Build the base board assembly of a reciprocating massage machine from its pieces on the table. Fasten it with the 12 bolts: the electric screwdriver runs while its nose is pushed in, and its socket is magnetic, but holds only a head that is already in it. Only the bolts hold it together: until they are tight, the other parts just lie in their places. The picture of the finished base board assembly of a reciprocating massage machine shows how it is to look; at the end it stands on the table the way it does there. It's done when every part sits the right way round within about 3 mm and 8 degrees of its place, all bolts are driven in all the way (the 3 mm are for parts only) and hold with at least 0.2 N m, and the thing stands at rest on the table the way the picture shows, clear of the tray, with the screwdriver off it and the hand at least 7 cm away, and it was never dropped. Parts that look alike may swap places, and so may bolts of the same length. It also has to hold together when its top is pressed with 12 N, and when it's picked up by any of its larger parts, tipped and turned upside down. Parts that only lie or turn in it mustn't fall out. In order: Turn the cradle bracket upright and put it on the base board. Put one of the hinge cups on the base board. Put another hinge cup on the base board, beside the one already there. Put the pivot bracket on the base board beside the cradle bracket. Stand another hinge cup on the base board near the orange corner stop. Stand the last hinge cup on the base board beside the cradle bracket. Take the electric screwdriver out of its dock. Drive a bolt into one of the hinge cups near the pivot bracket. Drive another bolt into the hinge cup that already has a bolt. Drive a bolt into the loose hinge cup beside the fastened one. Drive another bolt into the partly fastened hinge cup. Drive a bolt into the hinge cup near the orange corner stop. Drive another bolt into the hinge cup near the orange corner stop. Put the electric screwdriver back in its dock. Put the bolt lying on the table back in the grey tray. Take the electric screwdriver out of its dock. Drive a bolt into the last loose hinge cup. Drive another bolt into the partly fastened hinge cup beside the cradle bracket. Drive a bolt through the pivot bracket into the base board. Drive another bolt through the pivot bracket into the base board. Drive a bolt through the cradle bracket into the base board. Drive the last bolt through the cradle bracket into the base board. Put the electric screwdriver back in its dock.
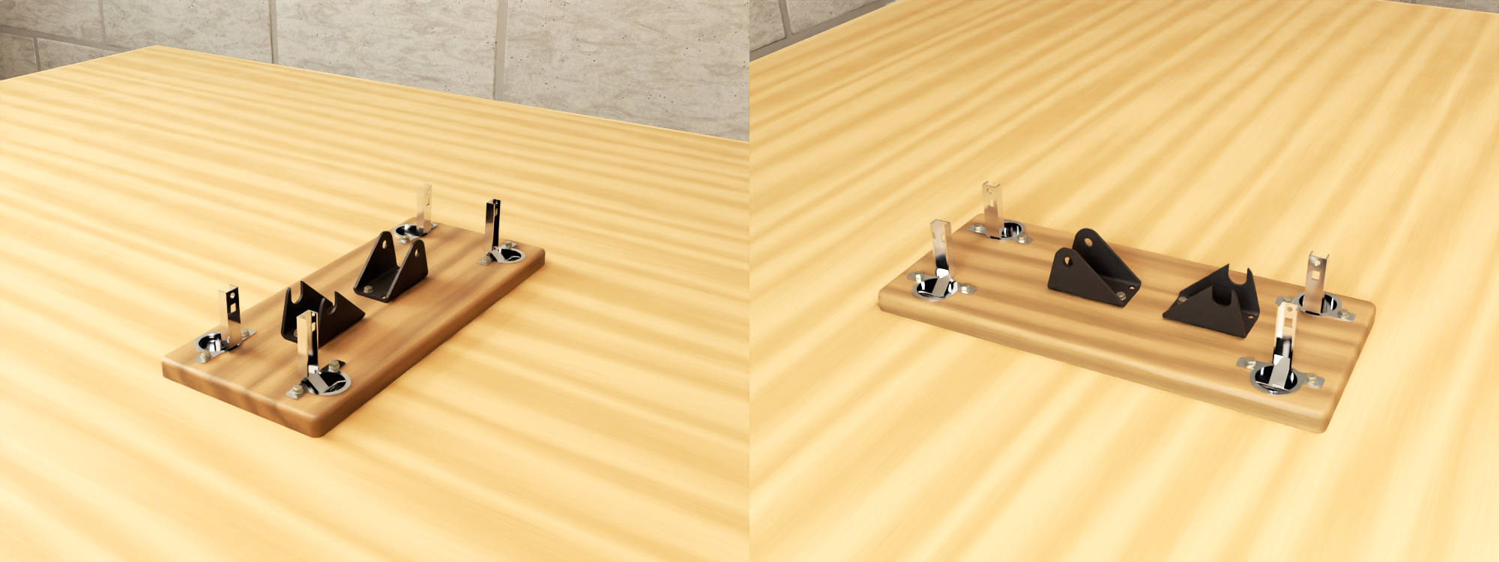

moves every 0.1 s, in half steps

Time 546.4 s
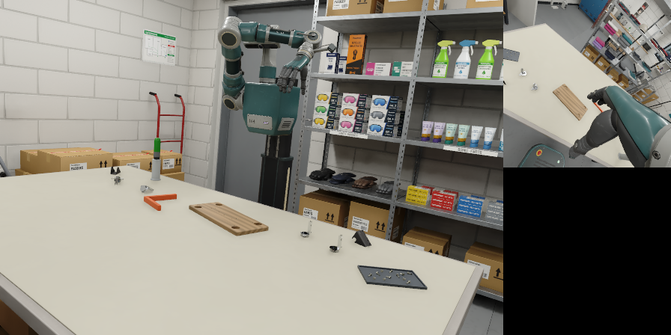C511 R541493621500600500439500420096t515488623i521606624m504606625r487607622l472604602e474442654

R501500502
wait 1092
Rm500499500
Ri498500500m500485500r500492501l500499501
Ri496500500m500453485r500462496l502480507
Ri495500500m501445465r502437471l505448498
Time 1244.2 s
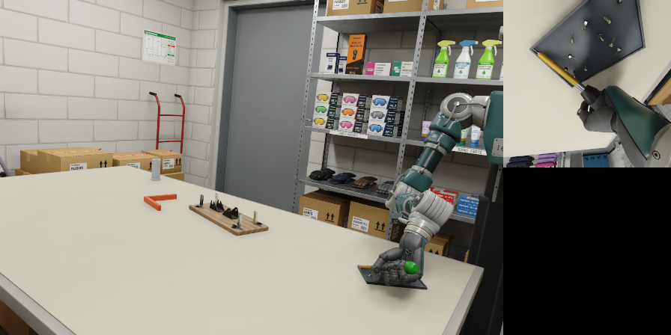C511 R579598455412528462536592483000t535564603i520538568m506537568r491533563l478531561e631574552

R508514499511482465500
R503506503506490482500
R498496505496504510500
R494488507490512528500m499506489e521516515
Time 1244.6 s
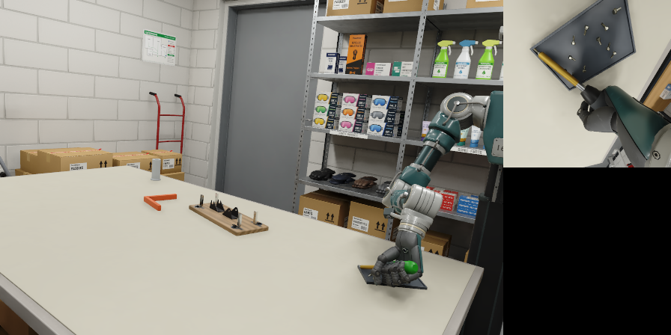C511 R580599455417538459546588488000t535564603i520538568m506537568r491533563l478531561e629572551

R497486508488514533500
R497486508486514534500
R499484509486514534500
R499484509488514533500
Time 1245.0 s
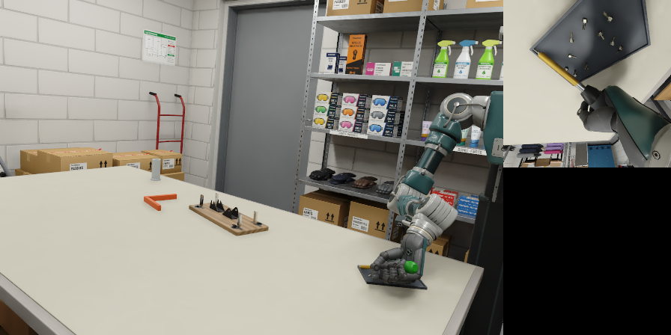C511 R579595456407513467522594475000t535564603i520538568m505537568r491533563l478531561e634576554

R501486508487514536500
R504488505490510528500
R504494500m500506490
R505496496
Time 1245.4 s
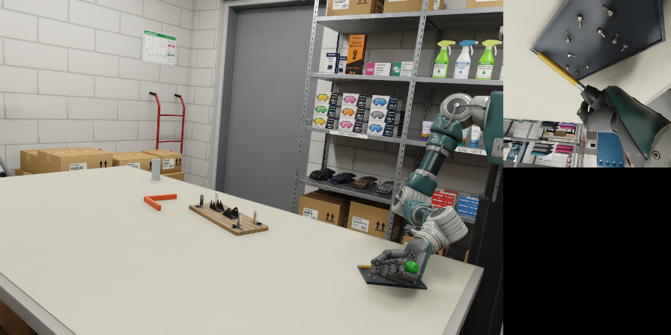C511 R578592457404494474502595468000t535564603i520538568m505537568r491533563l478531561e638577554

R504492494
R507490491m501506489
R507488486
R508490488
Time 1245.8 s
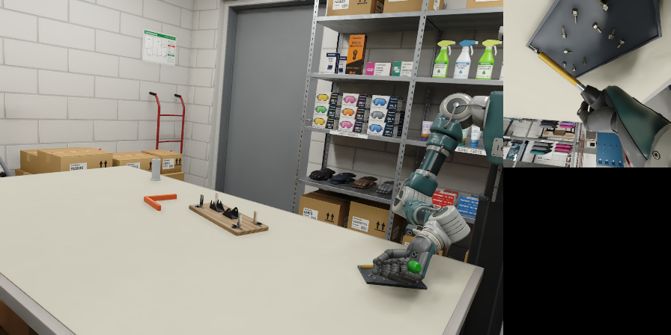C511 R579591455404493474502595468000t535564603i520538568m506537568r491533563l478531560e638577552

hold
hold
Rr499511491
hold
Rm500506489
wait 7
Rm499506489r499511490
hold
hold
hold
Ri500508488
Rm500506489
hold
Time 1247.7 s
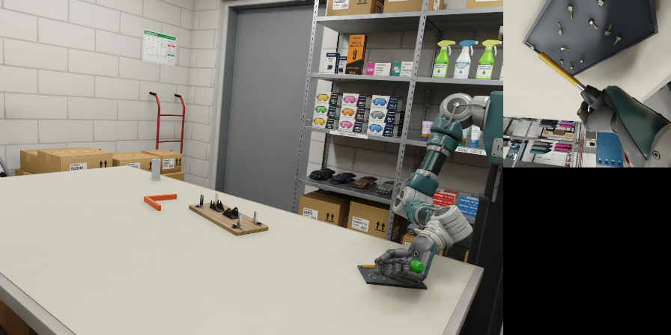C511 R580590455404493474502595468000t535564603i520538568m506537568r491533563l478531561e638577552

hold
hold
Ri501508488
hold
hold
Rm501506489
Ri502508487
Rl500511489
hold
hold
Rm500506489
Rr498511490
hold
hold
Rl499510488
hold
Ri501508488
hold
hold
Rm499506489
hold
hold
hold
Rm500506489
hold
Rr499511490
hold
hold
hold
Ri500508487
hold
Rm501506489
hold
hold
Ri501508487
hold
Rm500506489
hold
hold
Ri502508487
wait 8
Ri501508488
hold
Rm499506489
hold
hold
hold
Rm500506489r499511491
hold
hold
hold
hold
hold
hold
hold
Ri500508487r499511490
Rm501506489
hold
hold
hold
Ri501508487
hold
Rm500506489
hold
hold
hold
Ri502508487
hold
hold
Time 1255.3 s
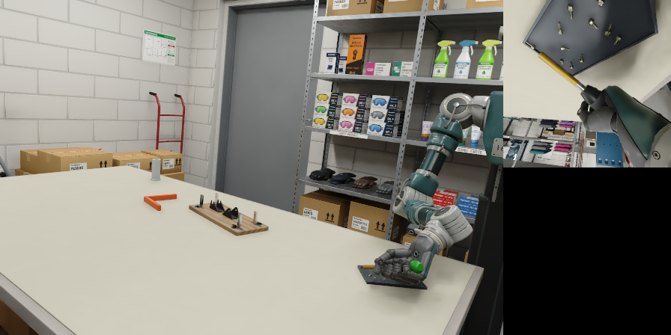C511 R580590455404493474502595468000t535564603i520538568m506537568r491533563l478531561e638577552

hold
R501500502501500497500r498511490
R501506502502498495500
R500508504504498494500
R499510507504498494500m499506489
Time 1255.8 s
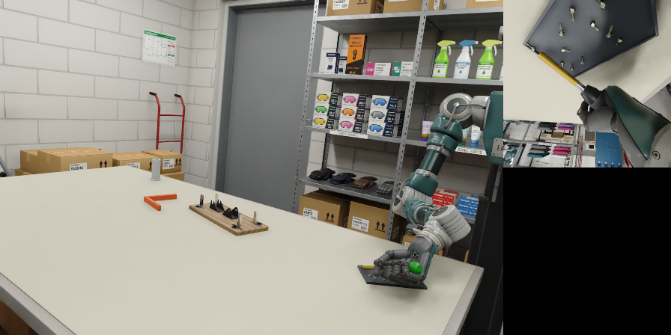C511 R579592455404496473505595469000t535564603i520538568m506537568r491533563l478531561e638577552

R498508505501498493500
R498504505i501508488
R501500506
R501500508
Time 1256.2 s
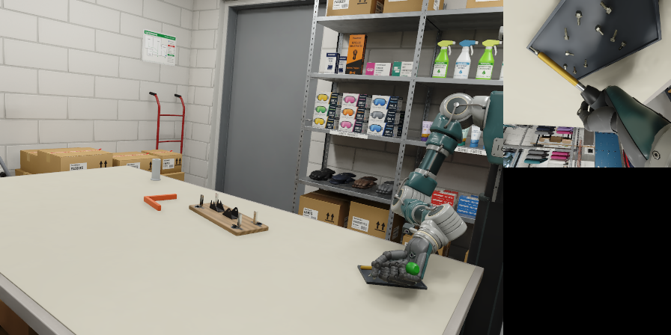C511 R579593456404499472508595470000t535564603i520538568m505537568r490533563l478531561e637577553

R501500508500500500500m500506489
R501498506
R502500504501498493500
R503508501505490481500
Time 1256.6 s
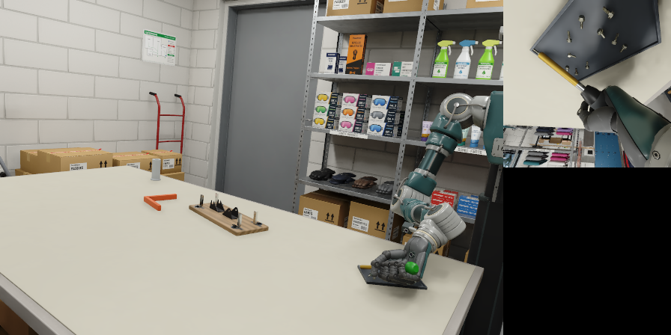C511 R579594457404501471510595471000t535564603i520538568m505537568r490533563l478531561e637577554

R504512498509486470500
R504514498512484467500m501506489r499511490
R503508501508490479500
R500498504498502505500
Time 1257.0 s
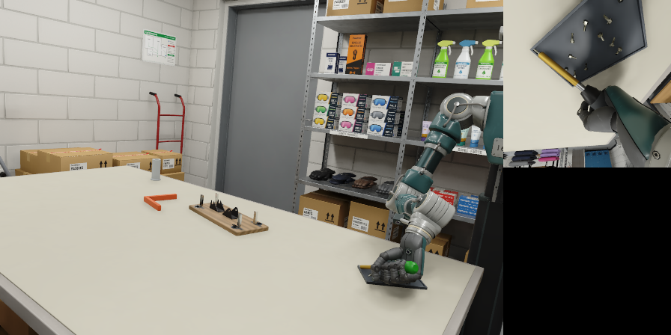C511 R579597456409522464530593480000t535564603i520538568m506537568r491533563l478531561e632575553

R499490507490510524500e523512508
R500486511487514531500
R500486511488516533500i500508487
R502488510489514535500
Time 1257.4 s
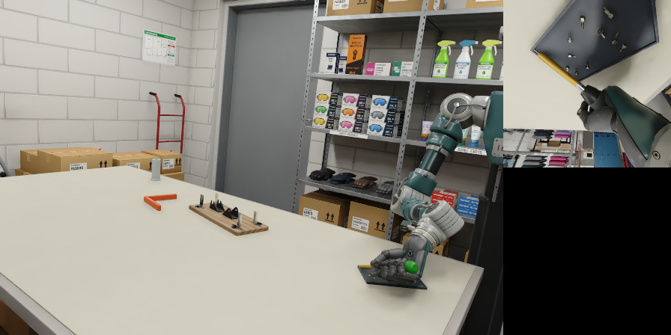C511 R578593457404500472508595470000t535564603i520538568m506537568r491533563l478531561e638577554

R505486511487514536500r499511491
R507486510487516536500m500506489e511504500
hold
R501504502502496495500i501508487
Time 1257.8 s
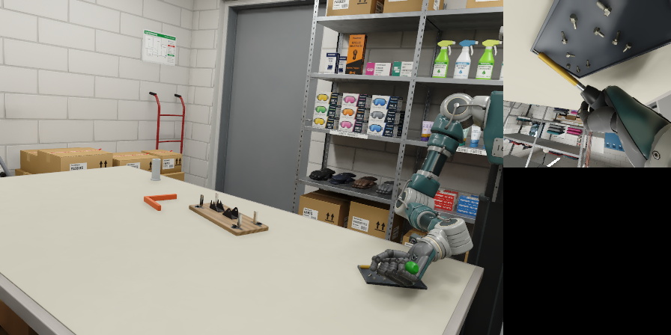C511 R579590459404477483485592464000t535564603i520538568m506537568r491533563l478531561e640578553

R499510498509488475500
R499512498510484467500
R501514497512482467500
R502514495512482467500
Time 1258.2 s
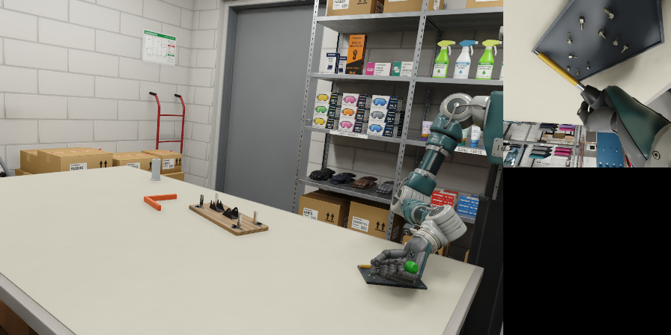C511 R578593458404499472508595471000t535564603i520538568m506537568r491533563l478531561e637577554

R502514495512484467500i502508488
R503514497512484467500
R505510496510486472500
R504504494505492485500
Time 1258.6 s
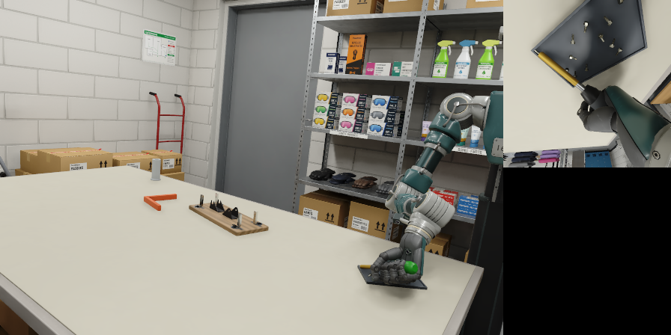C511 R579597456410524463532593481000t535564603i520538568m506537568r491533563l478531560e632574553

R504496494m499506489
R506492493
R506490489
R507488486
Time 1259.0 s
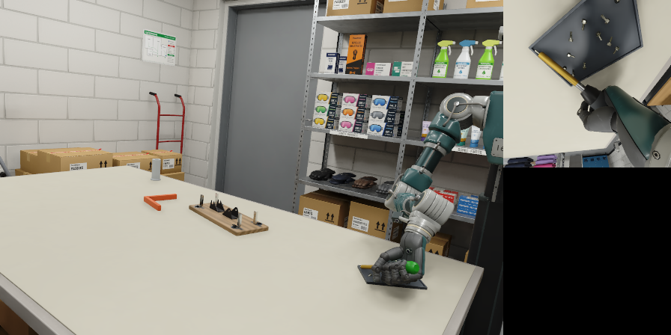C511 R580597454411525462534592482000t535564603i520538568m505537568r491533563l478531560e631574552

R508490488
Ri501508488m500506489
hold
hold
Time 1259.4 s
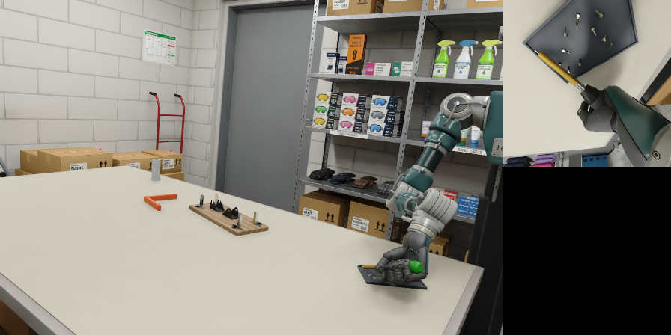C511 R580596453411525462534592482000t535564603i520538568m505537568r491533563l478531560e631573550

hold
Rl499510488
hold
hold
Rl500510488
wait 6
Ri500508488
hold
hold
Rm501506489
hold
Ri501508487
Rm500506489
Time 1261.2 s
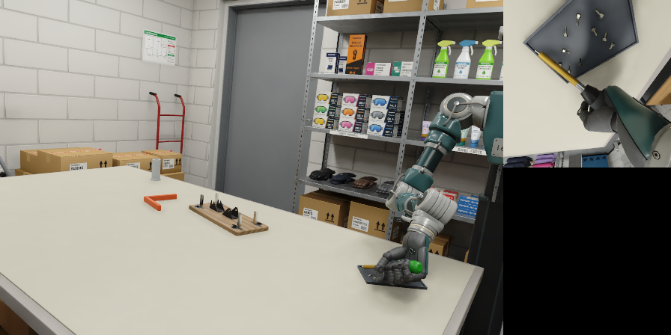C511 R580596453411525462534592482000t535564603i520538568m506537568r491533563l478531560e631573550

hold
hold
hold
hold
Ri502508488
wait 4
Rm499506489
hold
hold
hold
